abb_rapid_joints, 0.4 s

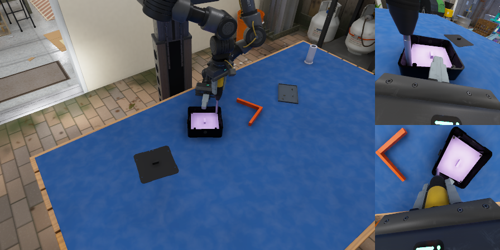R joints 87 -8 -114 81 -66 0 -20, 472 31 163, 0 0 -100, 34 -94 0, 36. L joints 27 15 -111 81 62 -21 -141, 441 -21 59, 83 -52 -21, -53 -85 0, 0. Torso joints 849. Base. Camera 1324 -397 873, -68 23 -70, 33 94 -2
T_ROB_R: MoveAbsJ [86.8,-7.7,-114.0,81.1,-66.2,0.4,-20.3], vmax, fine, tool0;
T_ROB_R: g_MoveTo 36.2;
T_ROB_L: MoveAbsJ [27.3,14.6,-110.8,80.8,62.2,-20.6,-141.2], vmax, fine, tool0;
T_ROB_L: g_MoveTo 0.0;
Set_torso [848.7];
Set_base [0.0,0.0,0.0];

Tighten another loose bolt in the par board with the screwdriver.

T_ROB_R: MoveAbsJ [87.8,-7.1,-113.1,82.4,-66.9,0.8,-19.6], vmax, fine, tool0;
T_ROB_R: g_MoveTo 0.2;
T_ROB_L: MoveAbsJ [27.2,14.7,-110.9,80.5,61.3,-21.3,-140.9], vmax, fine, tool0;
Set_torso [847.9];
Set_base [0.2,0.0,0.0];
